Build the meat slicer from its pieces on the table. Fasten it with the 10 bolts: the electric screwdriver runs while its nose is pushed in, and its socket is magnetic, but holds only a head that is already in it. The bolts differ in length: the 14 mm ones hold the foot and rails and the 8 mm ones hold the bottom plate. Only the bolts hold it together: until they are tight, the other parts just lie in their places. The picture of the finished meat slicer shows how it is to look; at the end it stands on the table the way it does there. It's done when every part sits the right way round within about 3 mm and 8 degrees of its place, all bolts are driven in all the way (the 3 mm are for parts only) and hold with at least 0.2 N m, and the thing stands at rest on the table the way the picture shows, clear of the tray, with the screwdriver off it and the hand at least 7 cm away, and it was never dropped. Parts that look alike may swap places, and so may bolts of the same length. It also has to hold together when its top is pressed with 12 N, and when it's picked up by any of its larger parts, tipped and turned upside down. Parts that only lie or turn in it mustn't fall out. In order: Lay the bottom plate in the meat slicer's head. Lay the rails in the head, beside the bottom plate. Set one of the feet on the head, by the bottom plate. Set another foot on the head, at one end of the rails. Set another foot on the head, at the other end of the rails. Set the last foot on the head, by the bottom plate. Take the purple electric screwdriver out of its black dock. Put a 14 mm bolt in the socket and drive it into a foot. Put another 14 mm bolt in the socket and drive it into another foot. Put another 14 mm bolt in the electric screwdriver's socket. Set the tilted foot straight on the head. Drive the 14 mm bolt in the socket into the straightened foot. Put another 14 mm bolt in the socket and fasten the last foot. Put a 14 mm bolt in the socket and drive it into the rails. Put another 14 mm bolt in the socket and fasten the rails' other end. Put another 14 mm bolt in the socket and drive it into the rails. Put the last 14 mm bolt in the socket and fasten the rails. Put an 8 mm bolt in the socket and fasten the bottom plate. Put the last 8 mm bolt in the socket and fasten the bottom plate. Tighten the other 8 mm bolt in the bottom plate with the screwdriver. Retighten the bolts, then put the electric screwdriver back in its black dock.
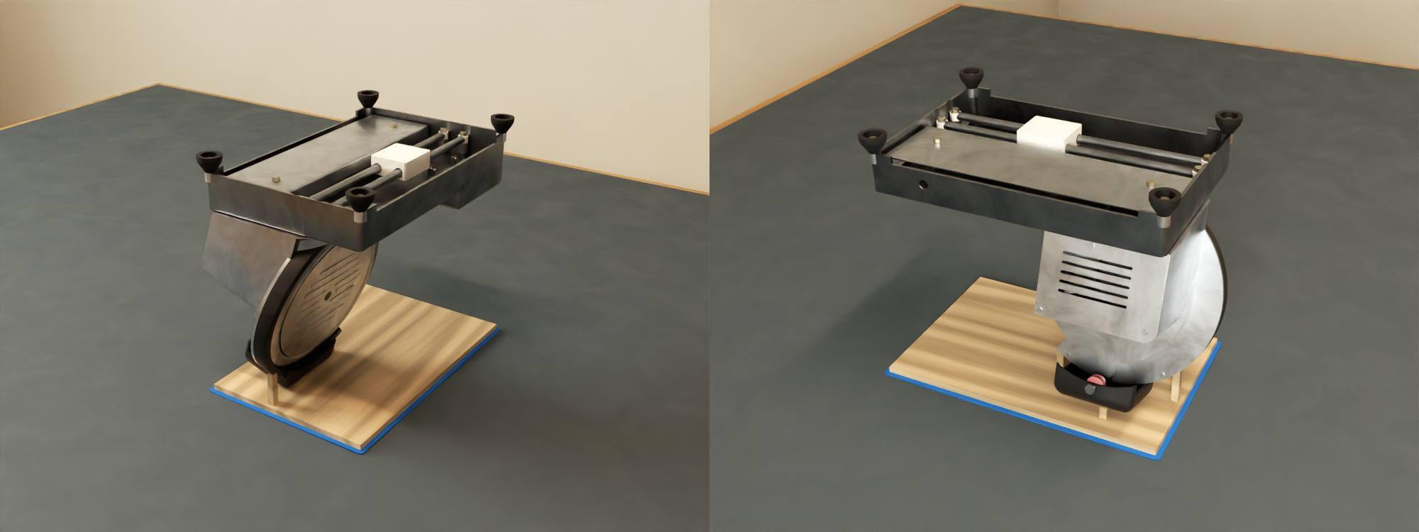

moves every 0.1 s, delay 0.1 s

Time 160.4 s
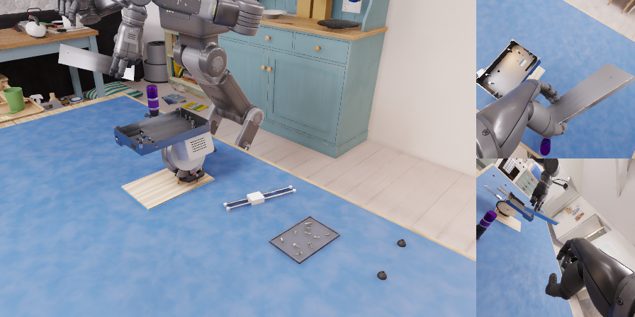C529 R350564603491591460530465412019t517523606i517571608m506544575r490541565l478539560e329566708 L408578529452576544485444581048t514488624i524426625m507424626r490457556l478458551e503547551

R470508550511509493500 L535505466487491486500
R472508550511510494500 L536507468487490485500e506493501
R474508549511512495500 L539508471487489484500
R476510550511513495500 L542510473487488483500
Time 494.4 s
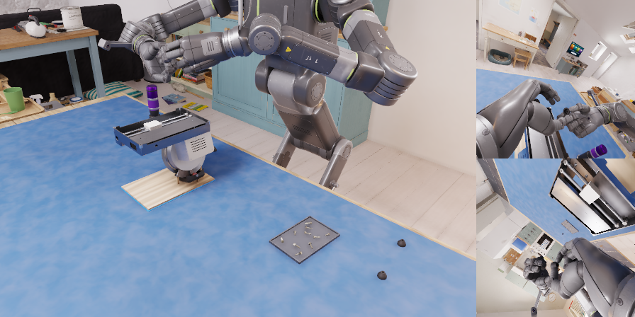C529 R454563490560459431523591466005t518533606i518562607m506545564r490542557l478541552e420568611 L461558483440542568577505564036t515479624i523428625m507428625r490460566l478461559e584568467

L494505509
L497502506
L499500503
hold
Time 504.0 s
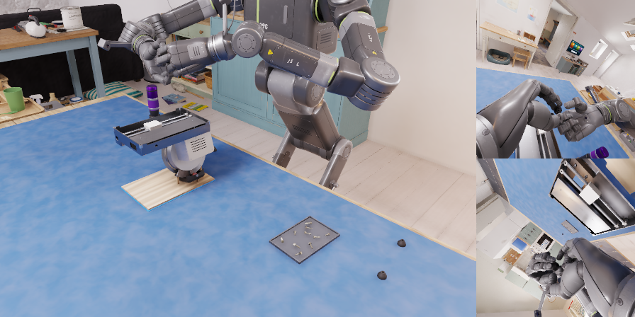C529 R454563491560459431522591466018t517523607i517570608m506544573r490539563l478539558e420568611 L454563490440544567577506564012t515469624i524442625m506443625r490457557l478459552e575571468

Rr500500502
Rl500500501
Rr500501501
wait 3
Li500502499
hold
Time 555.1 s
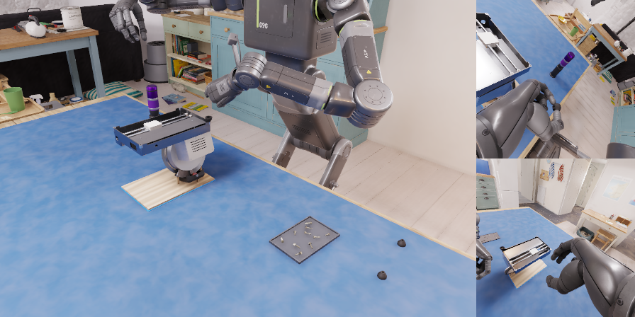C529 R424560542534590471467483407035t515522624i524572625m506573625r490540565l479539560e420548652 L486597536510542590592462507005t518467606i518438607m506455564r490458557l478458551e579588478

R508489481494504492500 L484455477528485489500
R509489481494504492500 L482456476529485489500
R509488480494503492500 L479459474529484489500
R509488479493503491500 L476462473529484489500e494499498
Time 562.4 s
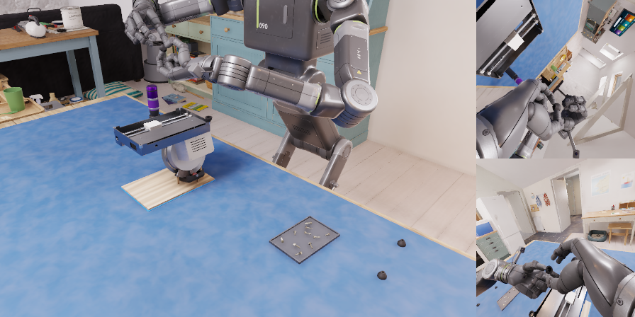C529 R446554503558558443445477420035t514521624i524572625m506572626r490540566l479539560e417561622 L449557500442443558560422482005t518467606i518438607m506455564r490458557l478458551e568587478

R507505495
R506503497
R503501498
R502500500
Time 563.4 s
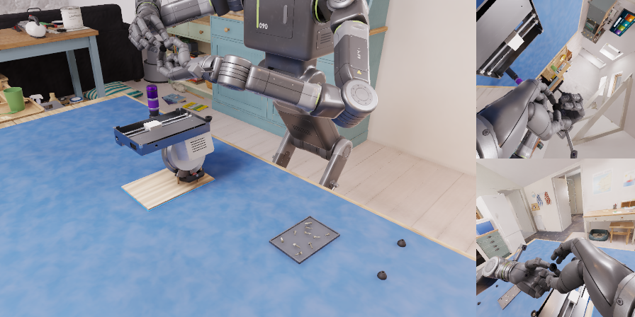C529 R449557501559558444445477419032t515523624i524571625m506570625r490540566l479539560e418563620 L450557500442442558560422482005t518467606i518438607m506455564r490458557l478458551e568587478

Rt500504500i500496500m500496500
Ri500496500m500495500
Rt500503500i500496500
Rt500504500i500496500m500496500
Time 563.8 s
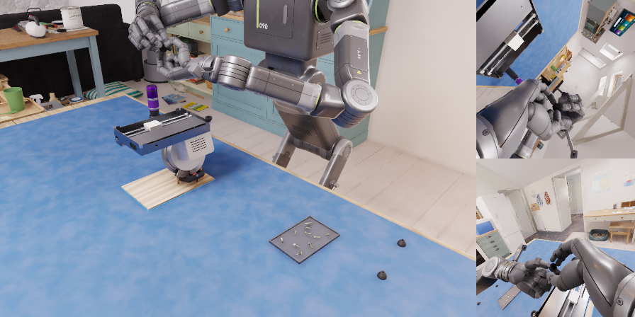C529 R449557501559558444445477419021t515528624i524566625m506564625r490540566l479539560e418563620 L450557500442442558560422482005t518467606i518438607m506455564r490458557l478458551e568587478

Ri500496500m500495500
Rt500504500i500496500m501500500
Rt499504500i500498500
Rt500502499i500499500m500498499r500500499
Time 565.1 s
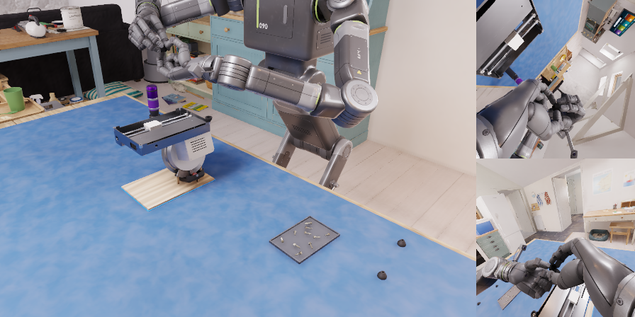C529 R449557501559558444445477419013t515533624i523561625m506561625r490540559l479540554e418563620 L450557501442442558560422482005t518467606i518438607m506455564r490458557l478458551e568587478

Rl500501498
hold
Rr499501499l500501499
hold
Rr499501499
Ri500496499r500501499
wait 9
Lt500497499i500503499
Lt500499500i500501500
Lt500501500i500499500
Lt500502500i500498500
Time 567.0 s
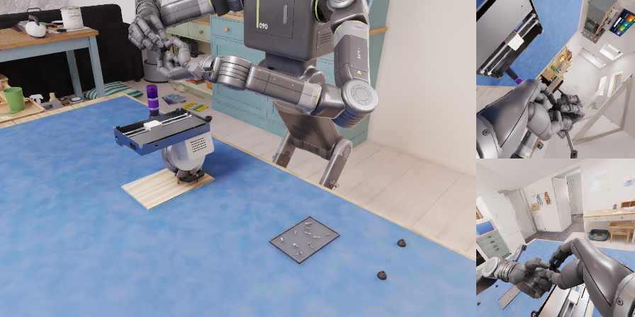C529 R449557501559558444445477419013t515533624i524561625m506560625r490542557l478541551e418563620 L450557500442442558560422482005t517467606i518438607m506455564r490458557l478458551e568587478

Rm500496499 Lt500502500i500497500
Lt500503500i500497500
Lt500506501i500495500m500500502r500501501l500501501
Rt501507498 Lt500507501i499495500m500501505r500502503l500502504
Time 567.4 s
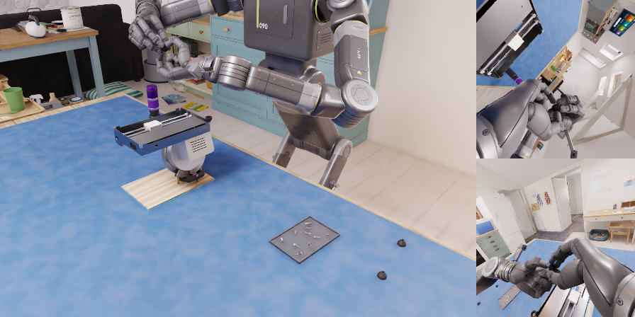C529 R449557501559558444445477419013t516533624i524561625m506560626r490542557l478541551e418563620 L450557500442442558560422482009t517470606i518435607m506455564r490458557l478458551e568587478

Li499496500m500500506r500502507l500501503
Lt500502499m500500506l501502503
Lm500500505l501501504
Lm500501504r500500502l501501504
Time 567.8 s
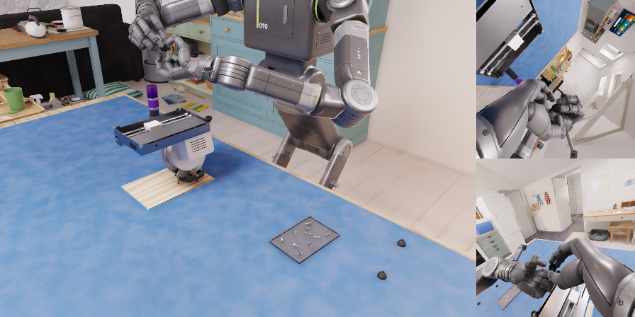C529 R449557501559558444445477419013t516533624i524561625m507560626r490542557l478541551e418563620 L449557500442442558560422482018t517476607i517430607m506456570r490460563l478460555e568587478

Lr500500502
hold
Lm500500501l500500501
hold
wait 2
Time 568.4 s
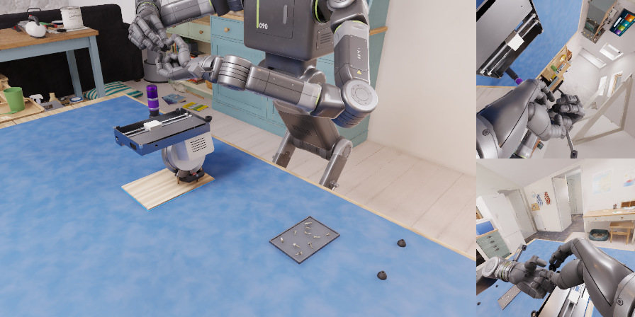C529 R449557501559558444445477419013t516533624i524561625m507560626r490542557l478541551e418563620 L450557500442442558560422482018t517476606i517430607m506457574r490460566l479461559e568587478

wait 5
Rt501506499
hold
hold
Rt500507498
hold
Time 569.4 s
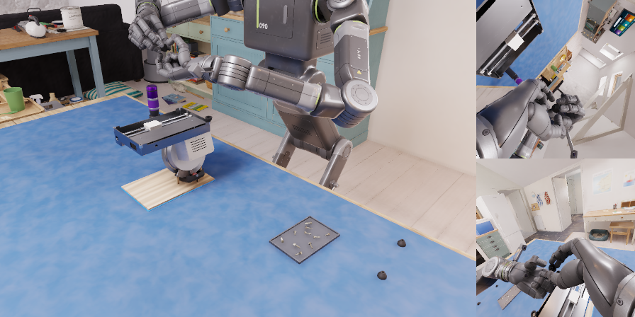C529 R449557501559558444445477419013t516532624i524561625m507560626r490542557l478541551e418563620 L450557500442442558560422482018t517476606i517430607m506457574r490460566l479461559e568587478

hold
hold
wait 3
R500498502 L502500500
R498497503 L504501498
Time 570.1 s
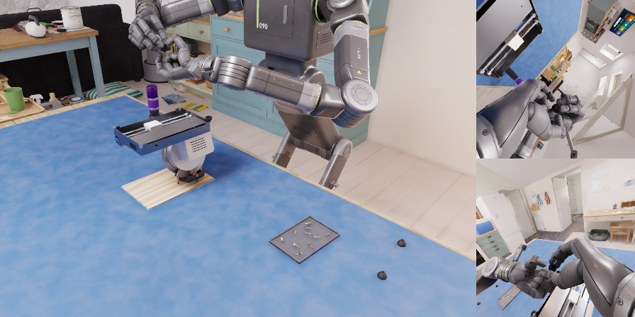C529 R449557501559558444445477419013t516532624i524561625m507560626r490542557l478541551e418563620 L450557500442442558560422482018t517476606i517430607m506457574r490460566l479461559e568587478

R497496505501499501500 L507505494
R496497507501498502500e497491506 L510509491
R496498508502497503500 L514511488497501500500
R497501508503497504500 L518510486493502501500
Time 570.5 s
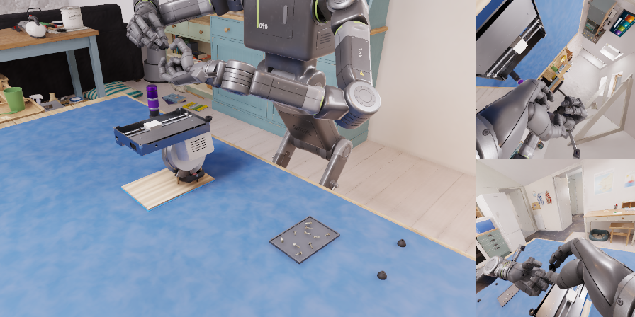C529 R447556503558560445447477418013t516532624i524561625m507560626r490542557l478541551e417561621 L452560498442443558559422482018t517476606i517430607m506457574r490460566l479461559e570588478

R499502507503496505500 L520508485485504502500
R500505507504495506500 L522507485478505504500
R500506507504494506500 L523503486472507505500e511481488
R500507506504494506500 L524501486467508505500
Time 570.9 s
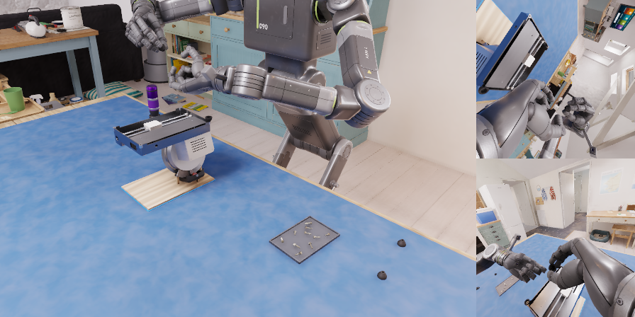C529 R446558506557566452454478414013t516532624i524561625m507560626r490542557l478541551e416558623 L460564492447456573562421497018t517476606i517430607m506457574r490460566l479461559e575587477

R500509506505494506500 L526499485464509505500
R501511507505493507500 L528501485463509505500
R501512507505492508500 L530501484463509505500
R501513507505492509500 L531501483463509505500
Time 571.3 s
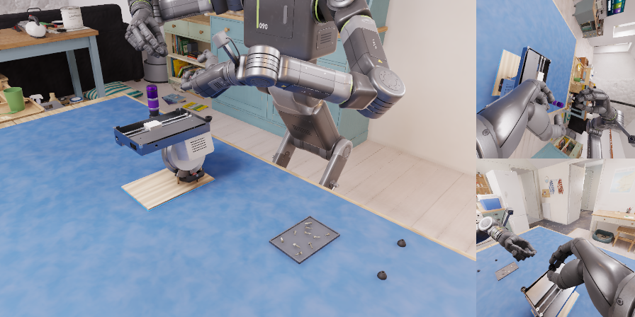C529 R446563508555574461464479409013t516532624i524561625m507560626r490542557l478541551e416557623 L471566487459493591568431526018t517476606i517430607m506457574r490460566l479461559e580578472

R502514507505491509500 L533501482464509505500
R503515508504491510500 L535503481464509505500
R504517507504490511500 L537504481464509504500
R504518507504490511500 L538504481464510503500
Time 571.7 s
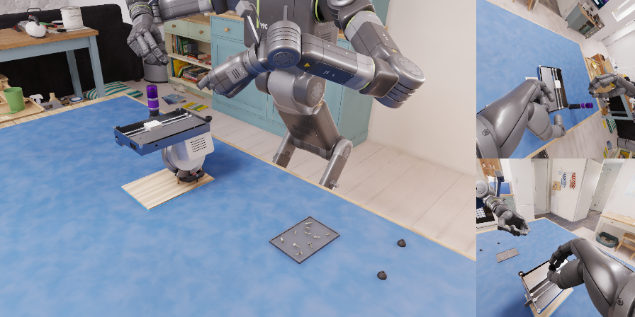C529 R446569511548583473478481404013t516532624i524561625m507560626r490542557l478541551e416557622 L485569479469537588576455546018t517476606i517430607m506457574r490460566l479461559e589570469

R505518506504490512500 L537503482465512501500
R506519507504490513500 L536502483465513500500
R508519508504489514500t499507498 L535501485465514499500
R508517509504489514500 L533501487465515498500
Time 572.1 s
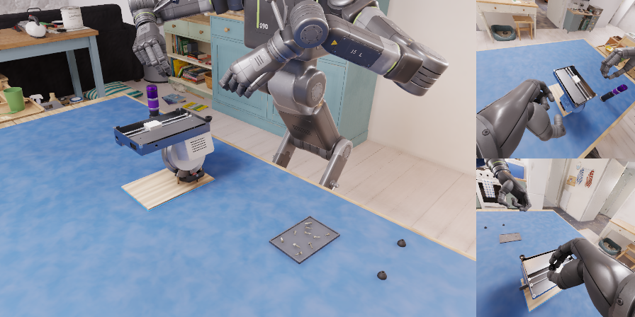C529 R448578514536592484494485401013t516532624i524561625m507560626r490542557l478541551e416557620 L500573471481575564585480549018t517476606i517430607m506457574r490460566l479461559e600563469

R510516510504489515500 L531500489466517497500
R510516510504489515500t500507498 L530500490467518497500
R510516510503490515500 L527500492470517497500
R509515510503490514500t501507498 L524500494474516497500
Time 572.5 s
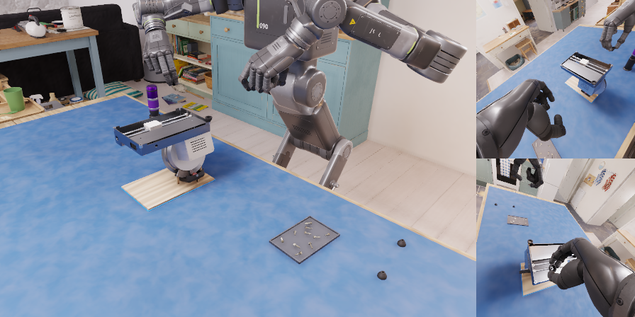C529 R451585518519598493512491401013t515532624i524561625m507560626r490542557l478541551e416556618 L513574465495597526594496533018t517476606i517430607m506457574r490460566l479461559e609556471

R508516509503491513500 L518500496480513498500
R507517507503493510500e500498495 L512499498486509499500
R505517505502495507500 L506499500492505499500
R503517503501497504500m499496498 L502499501
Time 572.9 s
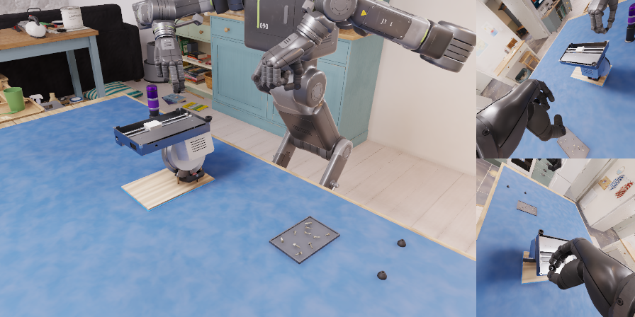C529 R454592521503600498524498403013t516532624i524561625m507560626r490542557l478541551e416556616 L520575462499600500598500518018t517476606i517430607m506457574r490460566l479461559e617551474

R501514502 L500500501
R500510502
R499505501
hold
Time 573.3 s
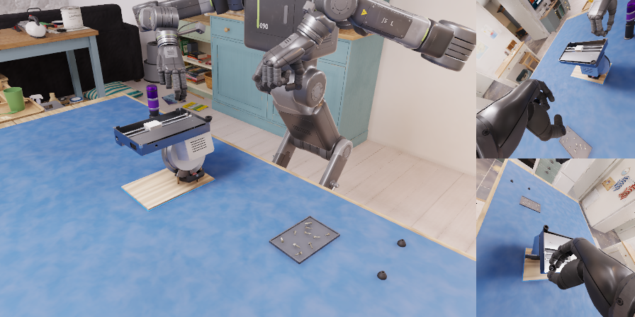C529 R454597521500600499526499403012t516532624i524561625m506560625r490542557l478541551e416558616 L521575462500600499599500517018t517476606i517430607m506457574r490460566l479461559e617551474

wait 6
Rm500497499
hold
hold
hold
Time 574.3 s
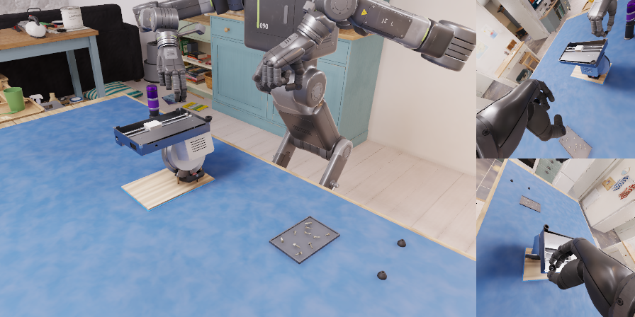C529 R454598521500600499526499403012t516533624i524561625m506560625r490542557l478541551e417558616 L521575462500600499598500517018t517476606i517430607m506457574r490460566l479461559e617551474

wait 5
Rt500506499
hold
hold
Rt500507498
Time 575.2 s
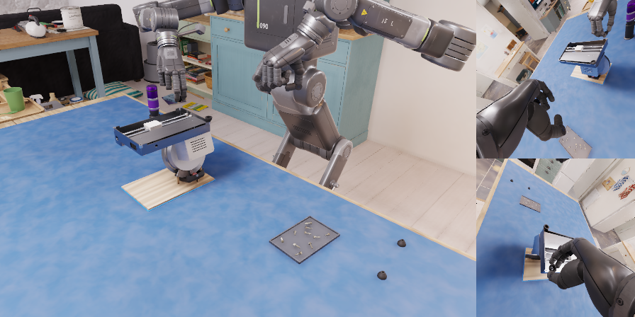C529 R454598521500600499526499403013t516532625i524561625m506560625r490542557l478541551e417558616 L521575462500600499598500517018t517476606i517430607m506457574r490460566l479461559e617551474

hold
hold
hold
hold
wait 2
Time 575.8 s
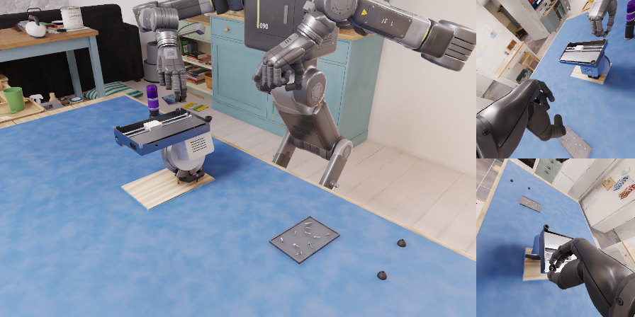C529 R454598521500600499526499403013t516533624i524561625m506560625r490542557l478541551e417558616 L521575462500600499598500517018t517476606i517430607m506457574r490460566l479461559e617551474

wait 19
Rt499507498
hold
hold
Rt500506498
Rt501506498i499496498
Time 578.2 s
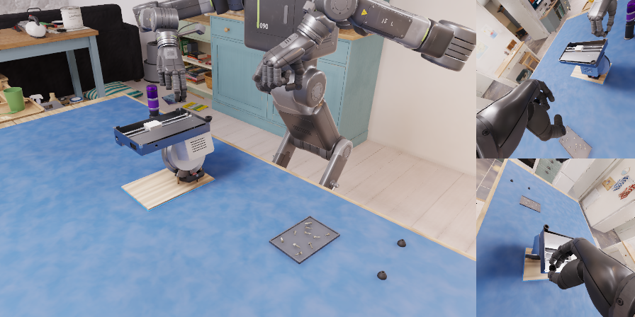C529 R454598521500600499526499403012t515533624i524561625m506560626r490542557l478541551e417558616 L521575462500600499598500517018t517476606i517430607m506457574r490460566l479461559e617551474

hold
hold
Rt501507498i499497499
hold
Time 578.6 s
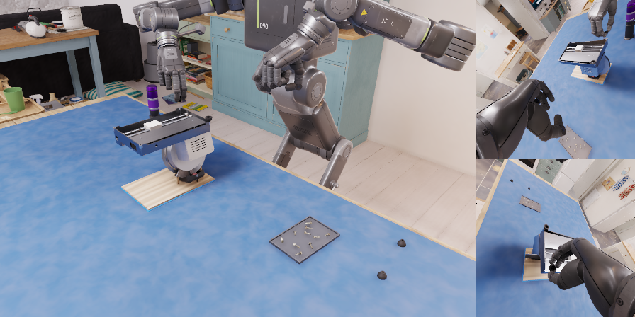C529 R454598521500600499526499403013t515532624i524560625m506560626r490542557l478541551e417558616 L521575462500600499598500517018t517476606i517430607m506457574r490460566l479461559e617551474

hold
hold
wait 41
R500500502
R500502502499500500500
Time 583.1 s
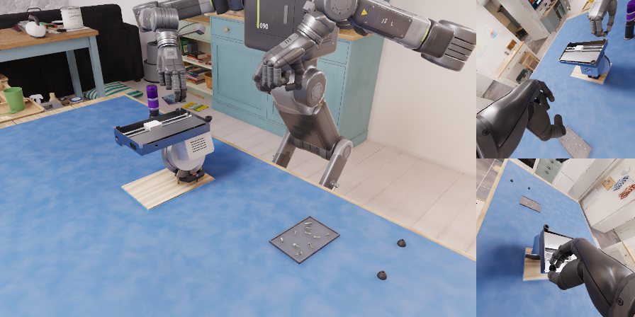C529 R454598521500600499526499403013t515532624i523560625m506560626r490542557l478541551e417558616 L521575462500600499598500517018t517476606i517430607m506457574r490460566l479461559e617551474

R500504502
R500507502498500500500
R500507501
R500507501m500496498
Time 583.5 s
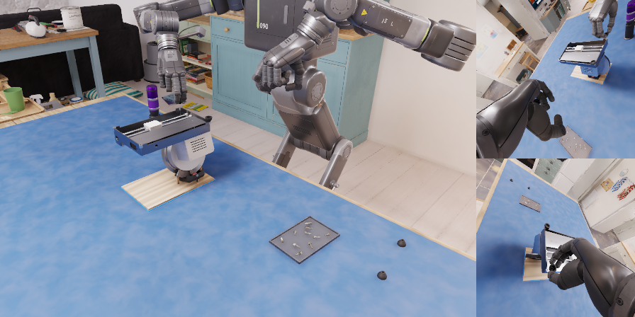C529 R454600521500600497526497403013t515532624i523560625m506560626r490542557l478541551e417559617 L521575462500600499598500517018t517476606i517430607m506457574r490460566l479461559e617551474

R500506501
R500505501
R500503501
hold
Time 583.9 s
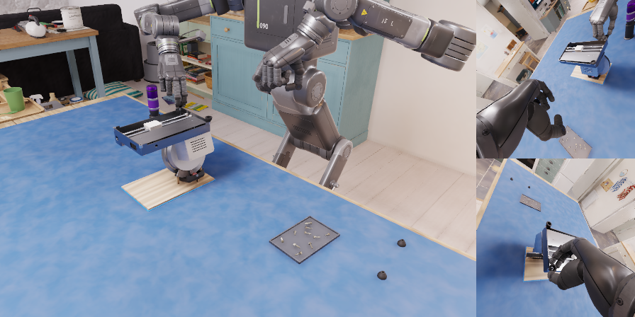C529 R454602521500600497526497404013t515532624i523560625m506560625r490542557l478541551e417561618 L521575462500600499598500517018t517476606i517430607m506457574r490460566l479461559e617551474

R500500501
hold
hold
hold
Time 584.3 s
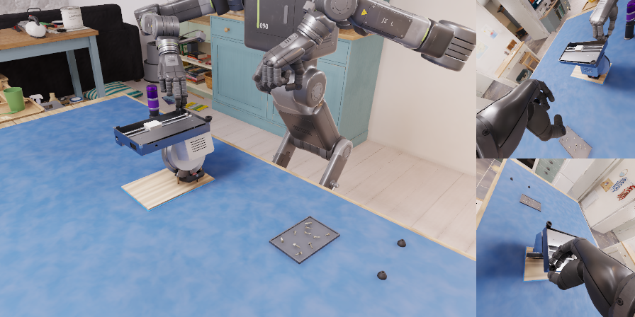C529 R454603521500600497526497404012t515532624i523560625m506559625r490542557l478541551e417561618 L521575462500600499598500517018t517476606i517430607m506457574r490460566l479461559e617551474

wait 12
Ri500497499
hold
hold
hold
hold
Rt500504500i500499500m500498500
Rt500499500i499500500m500499500
Ri500501500m500501500
Rt500498500i500502500m500502500
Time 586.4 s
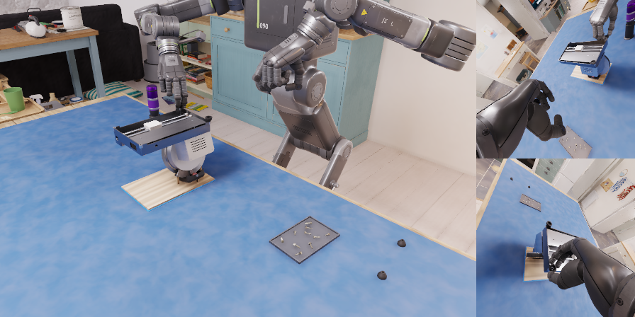C529 R454603521500600497526497403014t515532625i524561625m506560626r490542557l478541551e417561618 L521575462500600499598500517018t517476606i517430607m506457574r490460566l479461559e617551474

Rt500498500i500503500m500503500
Rt500497500i500503500m500503500
Rt500492500i500509500m500510500r500499502l500499502
Rt500492500i500509500m500510500r500497504l500498505
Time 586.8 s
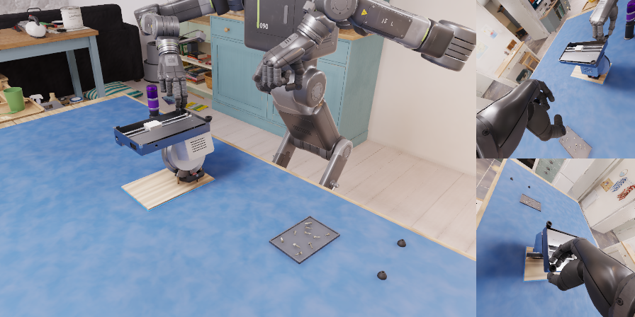C529 R454603521500600497526497403019t515529624i524564625m506563625r490542557l478541551e417561618 L521575462500600499598500517018t517476606i517430607m506457574r490460566l479461559e617551474

Rt500493500r500499506
Rm501504500r500499504
Rr500499503l501500502
Rr500500502
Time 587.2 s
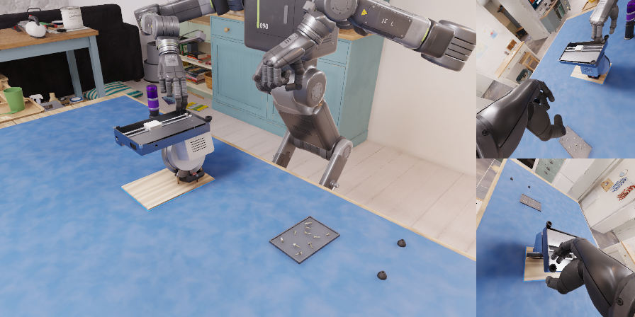C529 R454603521500600497526497404037t515521624i524572625m506573625r490540562l478539556e417561618 L521575462500600499598500517018t517476606i517430607m506457574r490460566l479461559e617551474

Rr500500502l500500502
R499498501r500500502l500500502
R499494501r500500502
R500490501
R500487502
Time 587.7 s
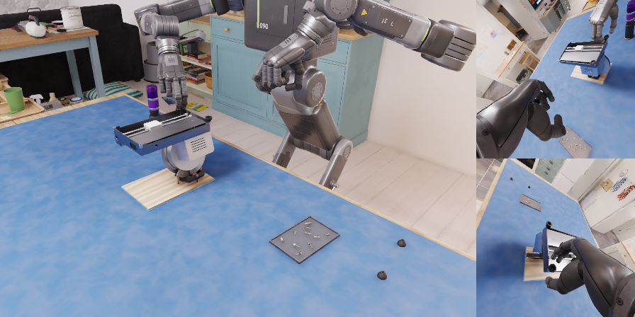C529 R454602521500600497526497404038t515520624i524573625m507574626r490540565l479539559e417561618 L521575462500600499598500517018t517476606i517430607m506457574r490460566l479461559e617551474

R500486502
R500486501
R500489501
R500492501
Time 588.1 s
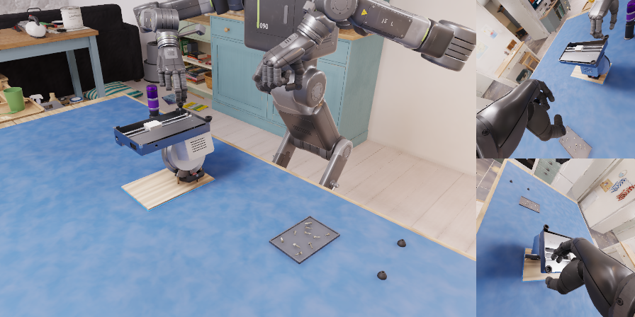C529 R454597521500600497526497403038t515520624i524573625m507574626r490540566l479539559e417559617 L521575462500600499598500517018t517476606i517430607m506457574r490460566l479461559e617551474

hold
hold
hold
hold
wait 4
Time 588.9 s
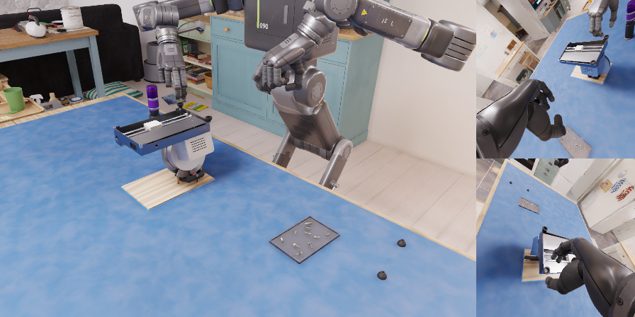C529 R454595521500600497526497404038t515520624i524573625m507574626r490540566l479539559e416558617 L521575462500600499598500517018t517476606i517430607m506457574r490460566l479461559e617551474

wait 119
L500499501
L504503501500499501500
L508508500500497501500
L517515500501494502500
L524523500501491502500
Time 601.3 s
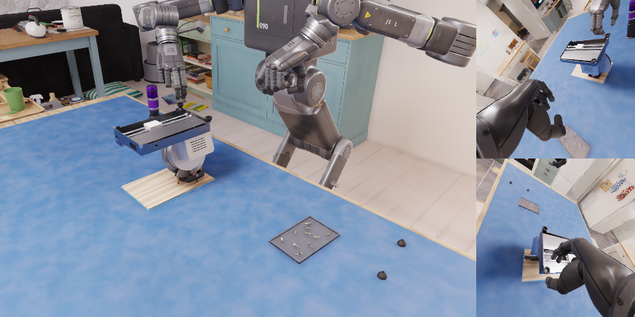C529 R454595521501600497526497404038t515520624i524573625m507574626r490540566l479539559e416558617 L523577461499600500598501520018t517476606i517430607m506457574r490460566l479461559e620549476

L532531501501487503500
L536537502500485502500e531446531
L538539503499484501500
L537539504498484499500
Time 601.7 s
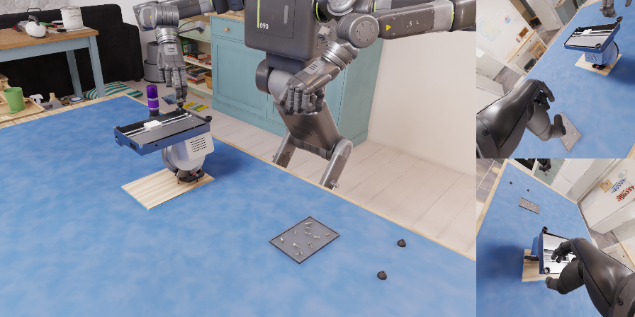C529 R454595521500600497526497404038t515520624i524573625m507574626r490540566l479539559e416558617 L536591461496600500593504537018t517476606i517430607m506457574r490460566l479461559e633532486

L537538507496485496500
L535536509494486494500
L533533508492488492500
L531530504491489491500
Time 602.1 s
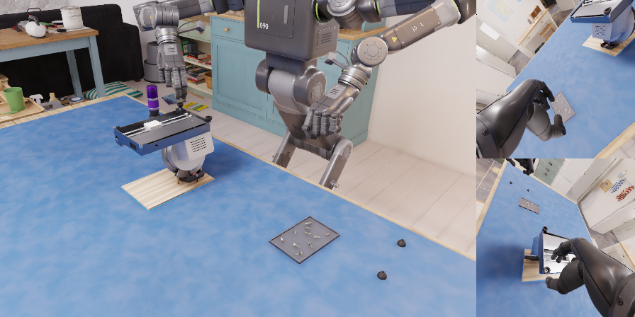C529 R454595521500600497526497404038t515520624i524573625m507574626r490540566l479539559e416558617 L550606464502600494584502555018t517476606i517430607m506457574r490460566l479461559e637521493

L533529497492492491500
L533529491493496492500
L535530482496500494500
L534529476498502496500
